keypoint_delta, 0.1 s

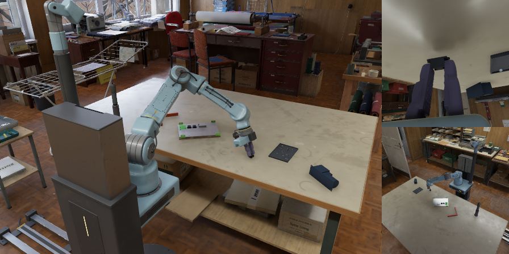R 272 748 1239, 29 90 -32, 74 0 68, 15. Base. Camera 1543, -1 44 90, 100 2 0

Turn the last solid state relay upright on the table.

R497513513517486482509485470
